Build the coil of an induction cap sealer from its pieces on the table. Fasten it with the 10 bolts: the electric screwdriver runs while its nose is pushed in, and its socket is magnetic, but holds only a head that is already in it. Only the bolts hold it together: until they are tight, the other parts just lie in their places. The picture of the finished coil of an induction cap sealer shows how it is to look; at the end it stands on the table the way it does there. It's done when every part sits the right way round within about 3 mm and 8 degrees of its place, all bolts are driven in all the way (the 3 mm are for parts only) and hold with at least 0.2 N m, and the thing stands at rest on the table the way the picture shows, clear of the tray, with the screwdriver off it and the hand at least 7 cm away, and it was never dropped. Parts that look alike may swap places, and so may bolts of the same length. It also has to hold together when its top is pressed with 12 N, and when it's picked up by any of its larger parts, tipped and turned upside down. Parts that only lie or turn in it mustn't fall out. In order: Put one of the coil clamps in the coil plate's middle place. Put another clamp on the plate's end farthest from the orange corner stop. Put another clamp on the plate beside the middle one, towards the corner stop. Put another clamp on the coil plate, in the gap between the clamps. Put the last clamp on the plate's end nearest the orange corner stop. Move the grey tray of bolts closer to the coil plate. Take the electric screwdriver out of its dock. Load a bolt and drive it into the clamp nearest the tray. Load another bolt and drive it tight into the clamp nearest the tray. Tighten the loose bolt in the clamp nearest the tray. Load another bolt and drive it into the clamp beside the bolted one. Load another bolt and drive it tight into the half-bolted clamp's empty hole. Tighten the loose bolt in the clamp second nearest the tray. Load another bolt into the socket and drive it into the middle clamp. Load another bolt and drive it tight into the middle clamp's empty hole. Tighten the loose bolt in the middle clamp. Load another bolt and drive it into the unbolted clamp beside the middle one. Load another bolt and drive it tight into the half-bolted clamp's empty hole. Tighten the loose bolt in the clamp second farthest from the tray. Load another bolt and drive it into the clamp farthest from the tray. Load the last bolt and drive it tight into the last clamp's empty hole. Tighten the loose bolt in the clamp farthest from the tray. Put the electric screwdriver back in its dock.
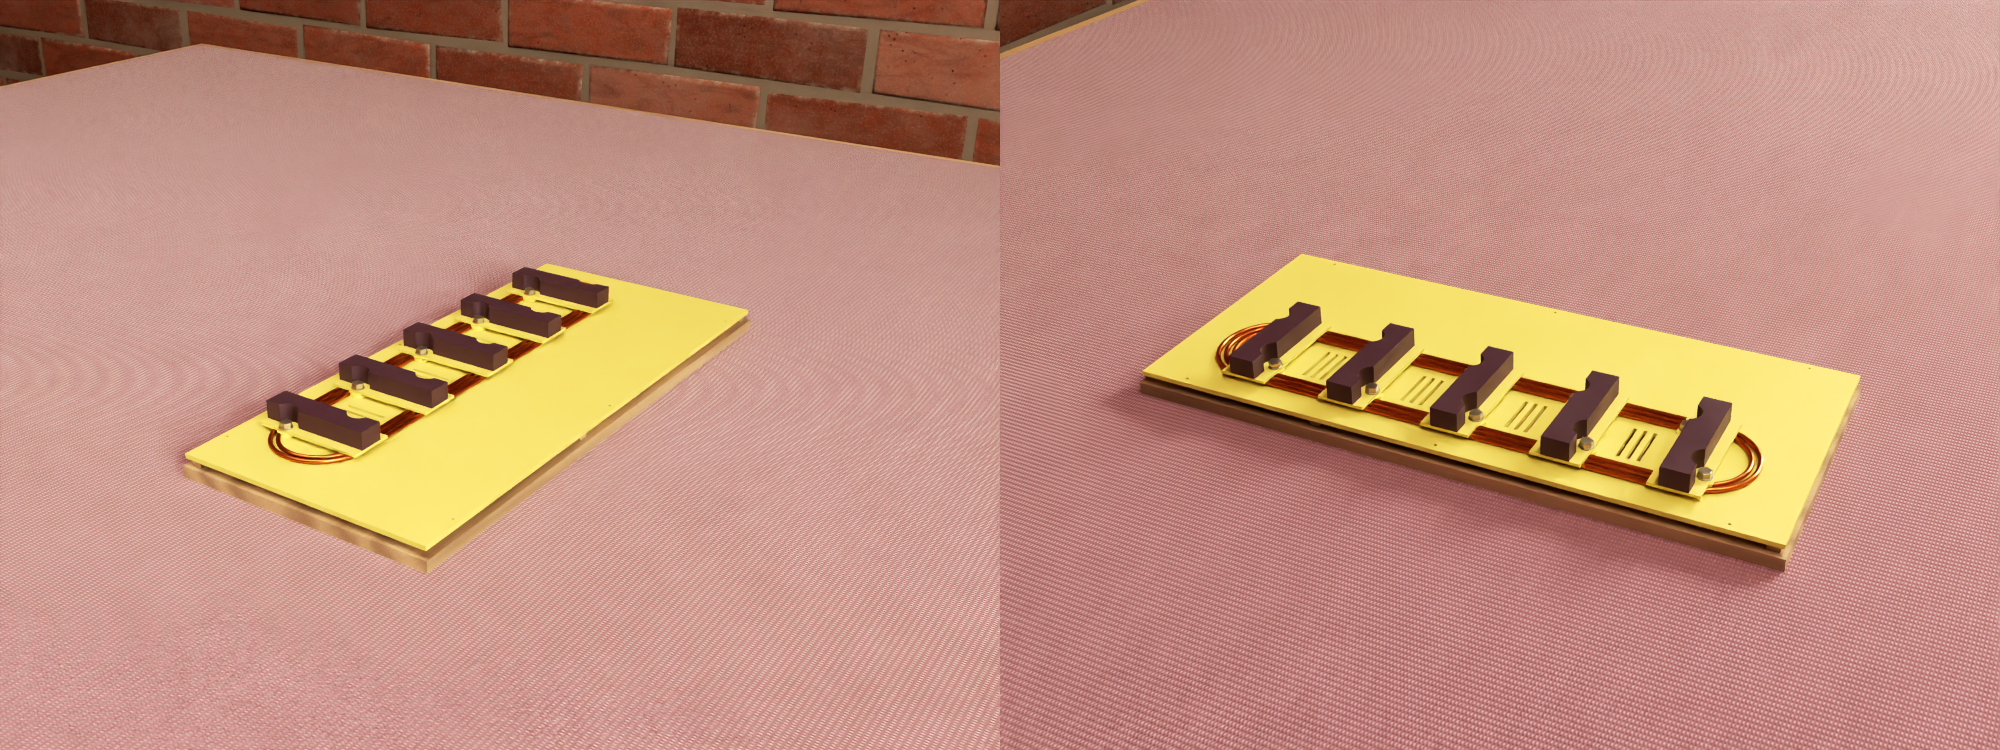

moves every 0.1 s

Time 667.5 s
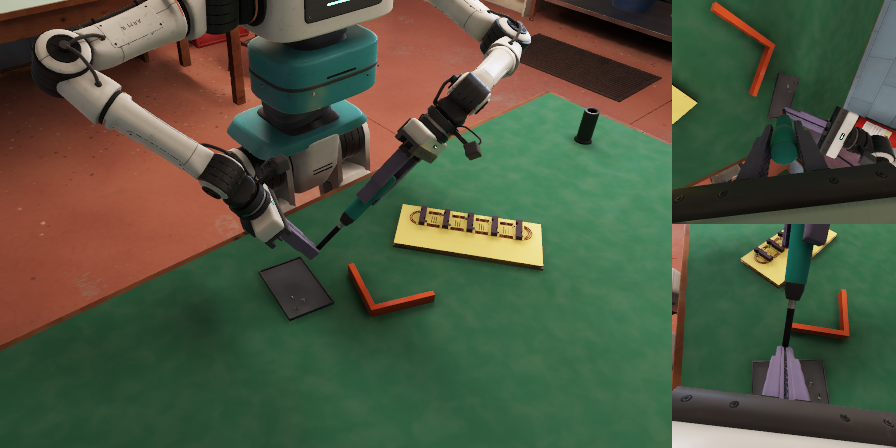C540 R496701469556580521534500406002e398606472 L520675477434571476460439431035e596631561

R504498501504500488500 L496501499
R504498501502500493500 L496501499
hold
R503497501501500499505 L498500500
L499499501
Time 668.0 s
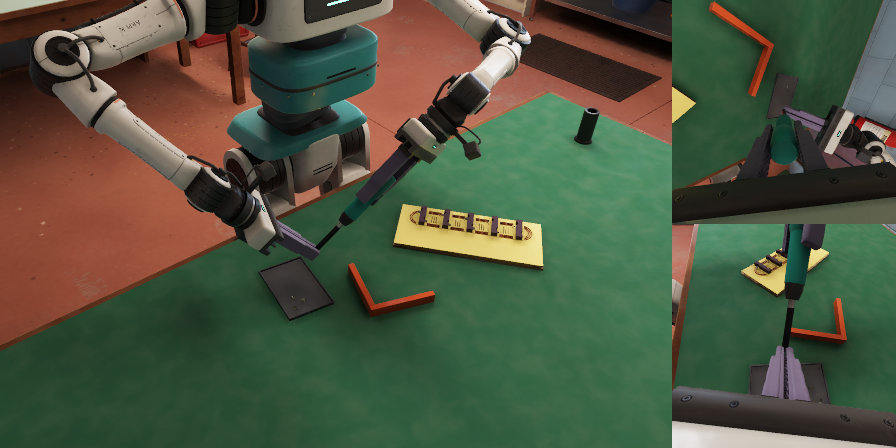C540 R497701469564573523533500406003e397606473 L520675477433570475460439432035e596631562

L501498502
L501498502
R502498501500499499505 L500499501
hold
hold
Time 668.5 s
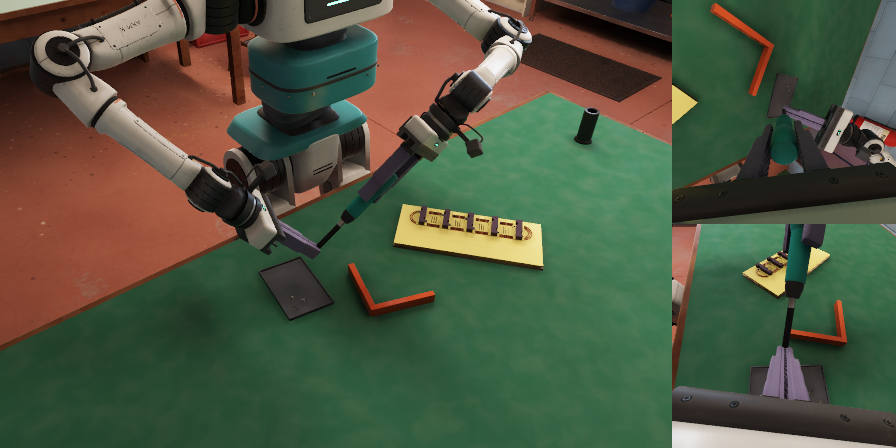C540 R497700469564573524535500406001e397606472 L521674477433570475461438432035e597631563

hold
hold
hold
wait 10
R501500500500501499515
R502500500500501499508
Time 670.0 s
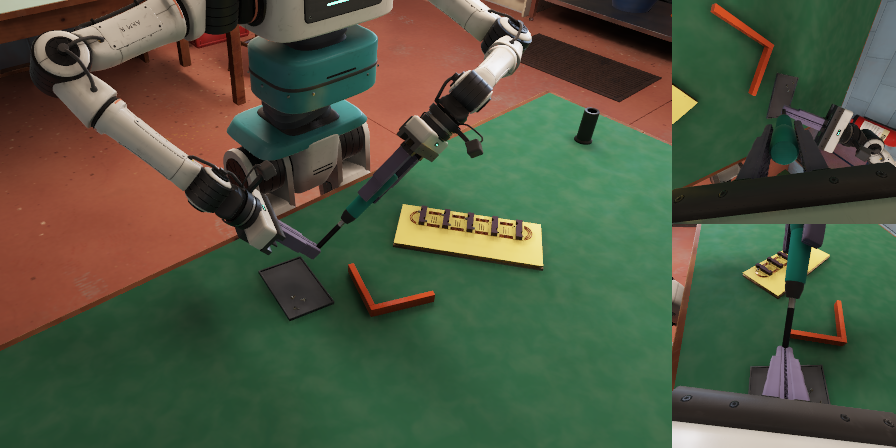C540 R497700469565572524534500406001e397606472 L521674477433570475460438432035e597631563

R501500500500500500500
hold
hold
L501498500
L502496501
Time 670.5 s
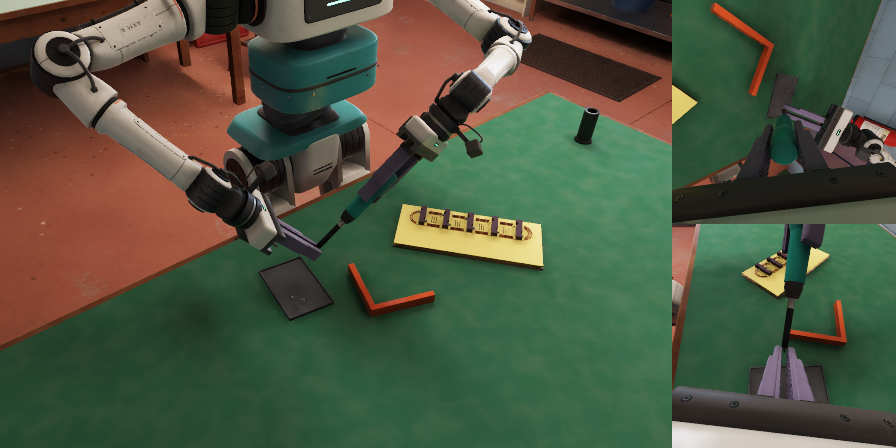C540 R498700469565572524534500406009e397607472 L521674477433570475460438432035e597631563

L508493503500500499500
L515491505501500498500
L525491507502500495500
L533493510503500492500
R502500501 L540495513503501489500
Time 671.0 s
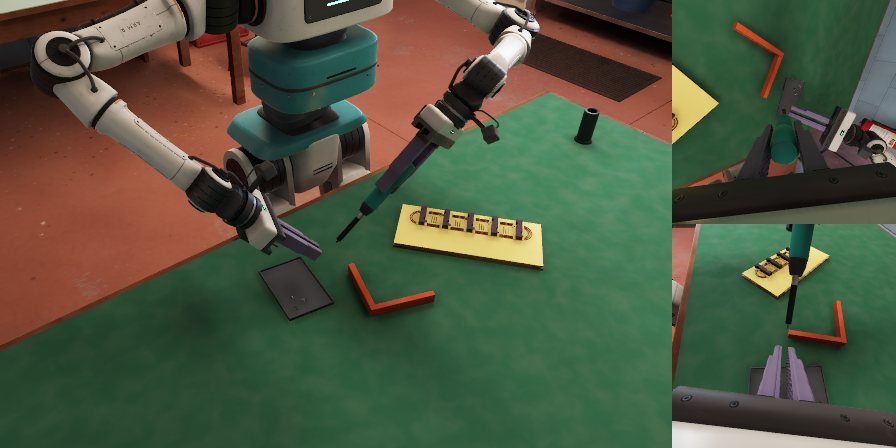C540 R498700469565572524534500406009e397607472 L529670480438575477457442431035e602626565

R507500503500499500500 L546497515504501487500
R515499506 L549497516505500486500
R522499509500498499500 L549497516506500485500
R529500512501497499500 L550498515505500485500
R535500515501497499500e529504480 L552497514505500485500
